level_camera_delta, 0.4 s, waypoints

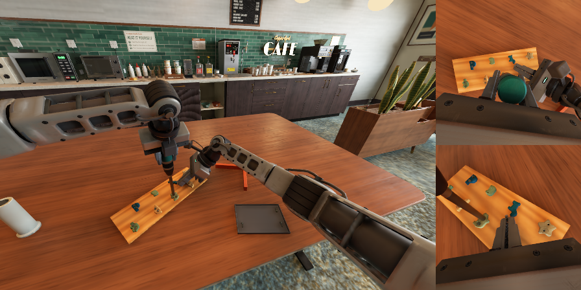R -137 410 424, -71 69 -12, -18 -1 98, 2. L -155 266 375, -22 91 35, 86 2 51, 32. Base. Head -10 31. Camera 433, 0 51 86, 100 0 0

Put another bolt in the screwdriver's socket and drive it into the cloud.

R502510500499500498503 L499496501499500500490 B500500500
